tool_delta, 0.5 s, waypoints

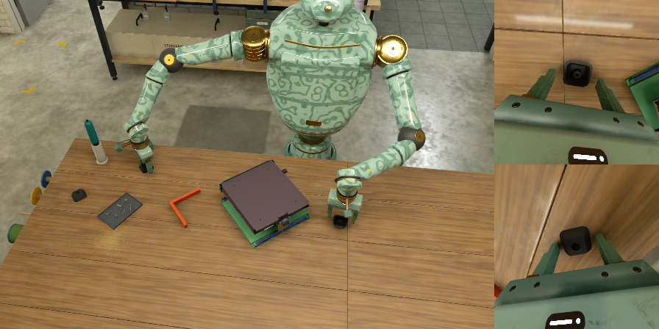R -459 1371 1283, -1 100 -1, -55 0 84, 68. L 302 1343 979, 0 100 0, -95 0 31, 76. Base. Camera 1385, -2 73 68, 100 3 0

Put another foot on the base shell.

R500500501500500500474 L500500500 B500500500
